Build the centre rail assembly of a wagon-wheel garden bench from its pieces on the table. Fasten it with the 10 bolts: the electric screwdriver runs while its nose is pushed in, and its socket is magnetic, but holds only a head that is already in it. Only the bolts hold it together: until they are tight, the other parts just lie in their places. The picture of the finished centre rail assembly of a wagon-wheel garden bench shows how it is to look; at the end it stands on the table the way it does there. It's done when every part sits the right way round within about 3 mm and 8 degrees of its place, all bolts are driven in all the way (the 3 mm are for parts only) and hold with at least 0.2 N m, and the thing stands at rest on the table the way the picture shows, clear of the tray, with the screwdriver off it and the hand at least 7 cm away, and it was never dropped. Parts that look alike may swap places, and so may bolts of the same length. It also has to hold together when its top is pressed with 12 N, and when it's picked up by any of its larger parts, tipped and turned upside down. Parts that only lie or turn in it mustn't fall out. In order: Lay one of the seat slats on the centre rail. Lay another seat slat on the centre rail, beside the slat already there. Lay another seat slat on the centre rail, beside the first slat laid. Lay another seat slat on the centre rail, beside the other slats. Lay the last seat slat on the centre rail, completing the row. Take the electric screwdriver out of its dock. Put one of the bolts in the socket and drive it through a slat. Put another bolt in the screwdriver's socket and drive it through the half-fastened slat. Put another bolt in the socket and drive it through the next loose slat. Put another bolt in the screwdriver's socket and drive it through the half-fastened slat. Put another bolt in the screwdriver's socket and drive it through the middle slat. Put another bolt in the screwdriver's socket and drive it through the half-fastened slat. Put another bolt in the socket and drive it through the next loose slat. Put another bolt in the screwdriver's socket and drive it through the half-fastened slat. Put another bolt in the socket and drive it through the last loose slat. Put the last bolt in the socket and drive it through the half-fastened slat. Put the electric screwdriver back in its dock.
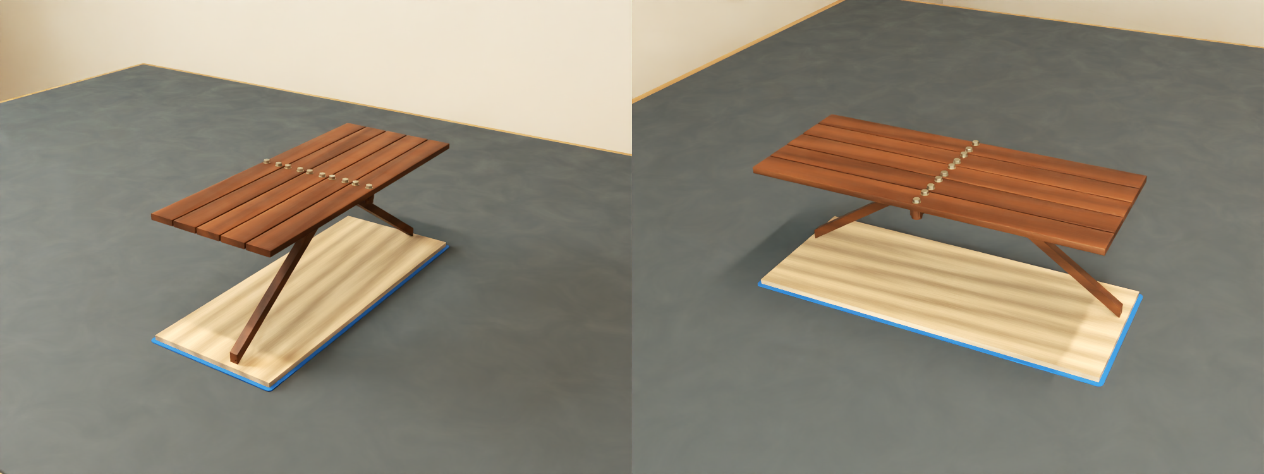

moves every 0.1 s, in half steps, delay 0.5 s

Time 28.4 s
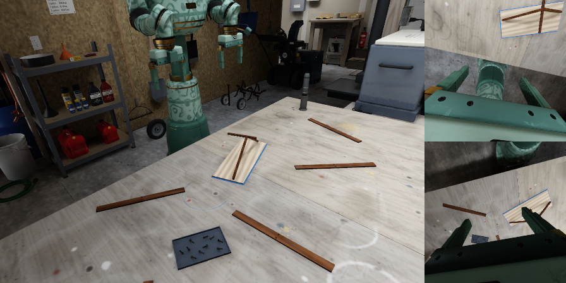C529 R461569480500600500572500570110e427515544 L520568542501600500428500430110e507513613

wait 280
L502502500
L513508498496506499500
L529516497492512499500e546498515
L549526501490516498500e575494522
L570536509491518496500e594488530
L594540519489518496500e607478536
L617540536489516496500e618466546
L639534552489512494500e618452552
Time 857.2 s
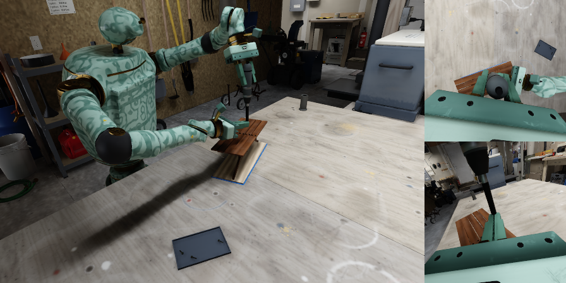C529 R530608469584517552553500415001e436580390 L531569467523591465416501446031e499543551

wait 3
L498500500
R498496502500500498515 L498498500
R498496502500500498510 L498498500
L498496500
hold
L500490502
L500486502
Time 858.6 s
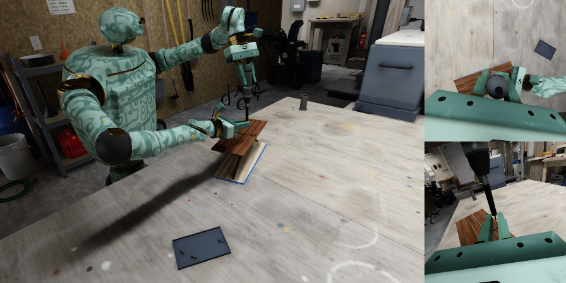C529 R530607469584516552553499415011e436581390 L531568467522591465416500446031e499543551

hold
hold
hold
hold
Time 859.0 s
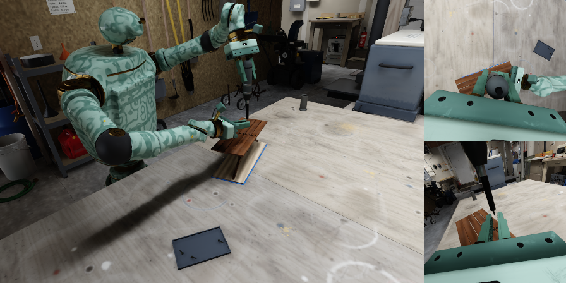C529 R530608469584516552553499415011e436581390 L531565467522591465416500447031e498541550

hold
hold
hold
hold
hold
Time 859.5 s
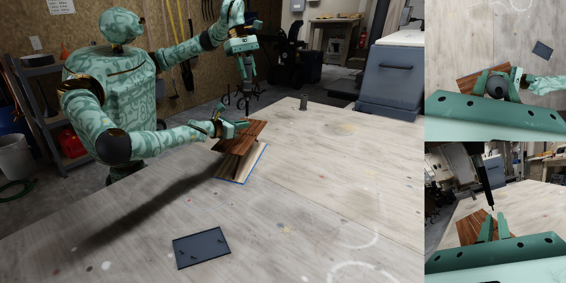C529 R530608469584516552553500415011e436581390 L531563467523591465416500446031e498540550

hold
hold
hold
hold
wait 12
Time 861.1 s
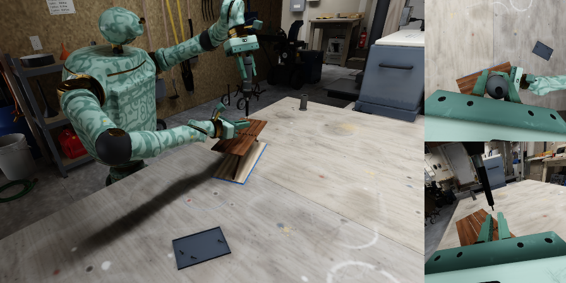C529 R530608469584516552553500415011e436581390 L531563467523591465416500446031e498540550

hold
hold
hold
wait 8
R496500499498500502503 L496498501
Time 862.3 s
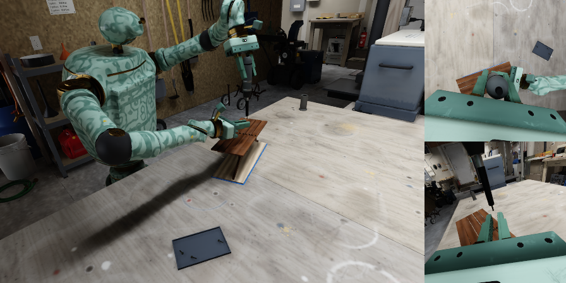C529 R530608469584516552553500415011e436581390 L531563467523591465416500446031e498540550

R485500493495500507500 L492504509
R468502488489500516494 L485512517
R447506490480500531500 L476524532
R436514496474500542495e514338515 L470534541
R445520514474500542500 L471538546
R462526528477500534500 L474538542502500502500
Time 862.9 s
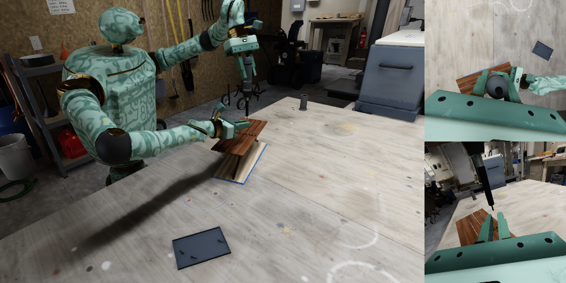C529 R530608469584517552553499415013e436580390 L531563467523591465416500447031e498540550

R481532527483500523500 L480538533
R492536519489500514500 L488536522
R497536514 L492530511
R500530510 L495524505
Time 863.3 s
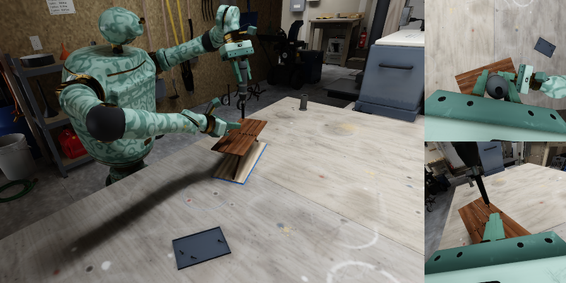C529 R520609468578539549553500415000e437558389 L527568473523591465416501446031e500543558

R499516506500500502500
L498502502
hold
hold
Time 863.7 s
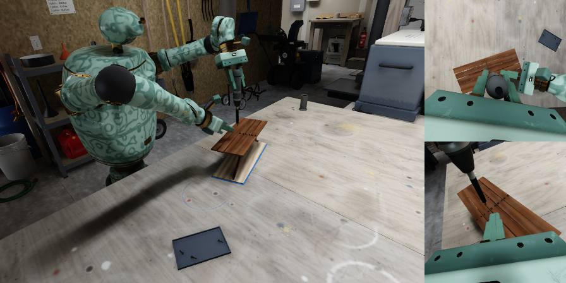C529 R515616472569557543553499415000e443544399 L523577480522591465416500446031e501548567

hold
hold
hold
hold
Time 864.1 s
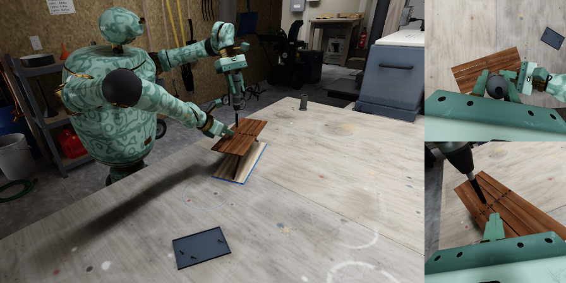C529 R516620474569559543553500415000e445546401 L523580480522591465416500446031e502550568

hold
hold
hold
hold
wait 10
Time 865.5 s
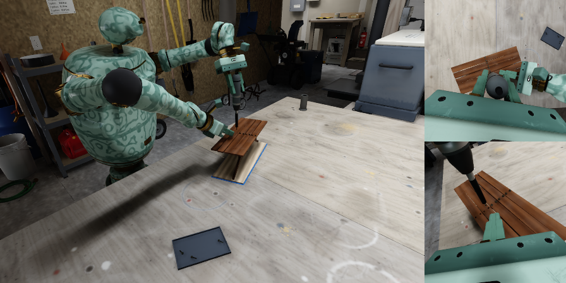C529 R516620474569559543553500415000e445546401 L523580480522591465416500446031e502550568

hold
hold
hold
hold
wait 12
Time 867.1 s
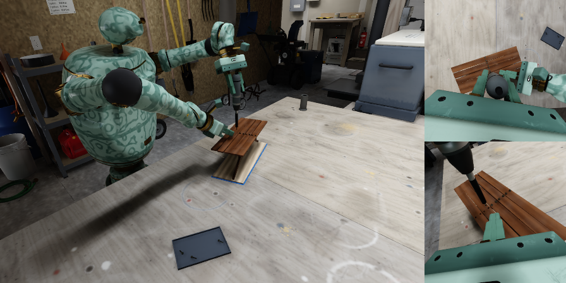C529 R516620474569559543553500415000e445546401 L523580480522591465416500446031e502550568

hold
hold
hold
hold
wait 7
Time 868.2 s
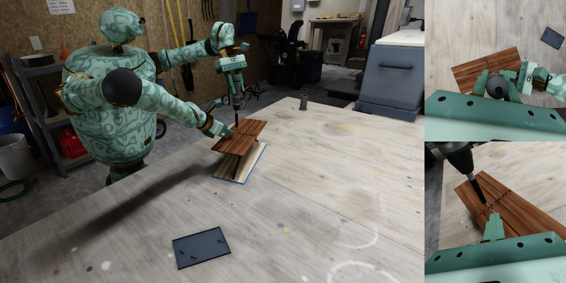C529 R516620474569559543553500415000e445546401 L523580480522591465416500446031e502550568

hold
hold
hold
hold
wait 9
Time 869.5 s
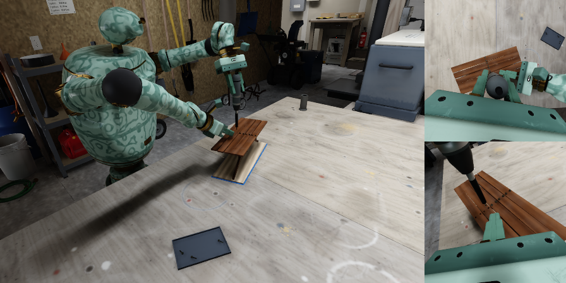C529 R516620474569559543553500415000e445546401 L523580480522591465416500446031e502550568

L500500500
L502508500
L500512500
L500512500
L500508500
L498506500
L498504500
L500502498
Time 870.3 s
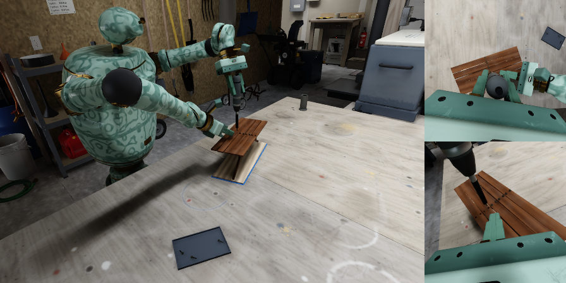C529 R516620474569559543553500415000e445546401 L523582480522591465416500446031e502550568

L500500502
L497498506
L495498503
L496500497
